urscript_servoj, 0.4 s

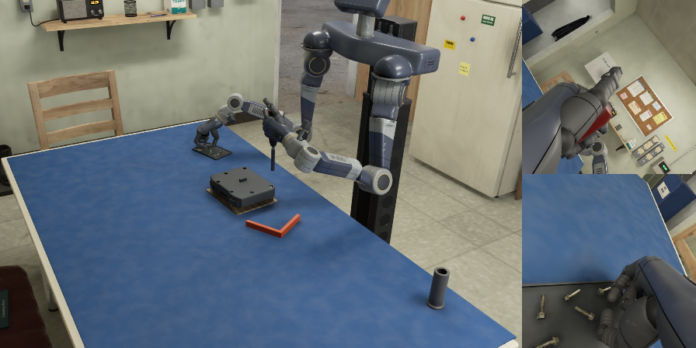R joints 29 12 8 97 10 -69 -17, 467 -428 768, 8 -3 -100, 93 -35 8, 2, tips 17 34 107, 18 60 108, 7 43 75, -10 40 66, -21 39 60. L joints 34 24 -36 92 120 -76 19, 415 33 1086, -56 -79 27, -83 52 -18, 0, tips 68 -94 79, 22 -47 90, 5 -37 81, -11 -32 68, -28 -39 73. Torso joints 529. Base. Camera 1361 1496 1728, -46 -76 -45, -86 51 2
servoj([0.5092, 0.2022, 0.1323, 1.6955, 0.1769, -1.1957, -0.2918]) # right
rq_move(249) # right
set_thumb([0.017, 0.034, 0.107]) # right
set_index([0.018, 0.060, 0.108]) # right
set_middle([0.007, 0.043, 0.075]) # right
set_ring([-0.010, 0.040, 0.066]) # right
set_little([-0.021, 0.039, 0.060]) # right
servoj([0.5952, 0.4187, -0.6265, 1.6121, 2.0993, -1.3199, 0.3351]) # left
rq_move(255) # left
set_thumb([0.068, -0.094, 0.079]) # left
set_index([0.022, -0.047, 0.090]) # left
set_middle([0.005, -0.037, 0.081]) # left
set_ring([-0.011, -0.032, 0.068]) # left
set_little([-0.028, -0.039, 0.073]) # left
set_torso([0.529])
set_base([0.000, 0.000, 0.0000])

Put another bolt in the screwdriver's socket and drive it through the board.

servoj([0.5063, 0.2110, 0.1309, 1.7074, 0.1688, -1.2173, -0.2793]) # right
set_index([0.018, 0.059, 0.108]) # right
set_little([-0.021, 0.039, 0.059]) # right
servoj([0.5957, 0.4213, -0.6266, 1.6109, 2.0979, -1.3220, 0.3333]) # left
rq_move(254) # left
set_thumb([0.065, -0.095, 0.080]) # left
set_index([0.022, -0.046, 0.086]) # left
set_middle([0.005, -0.038, 0.074]) # left
set_ring([-0.012, -0.034, 0.064]) # left
set_little([-0.028, -0.039, 0.070]) # left
set_base([0.000, 0.000, 0.0002])
